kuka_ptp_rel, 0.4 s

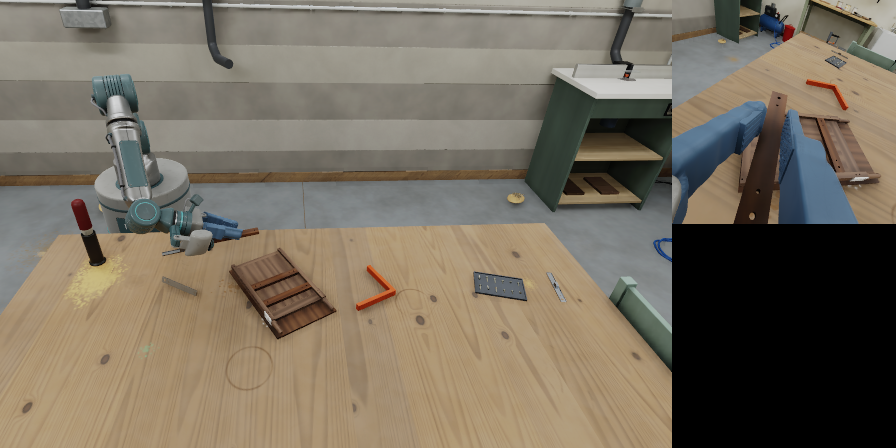R joints -19 45 86 74 72 52, 563 425 923, -24 88 -40, 97 26 0, 21. Torso joints 55. Base. Camera 1591 582 1654, -82 10 -56, 10 99 3

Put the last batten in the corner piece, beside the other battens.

PTP_REL {A1 -6.14, A2 10.29, A3 -13.12, A4 -4.50, A5 3.46, A6 2.23}
GRIP(15.6)
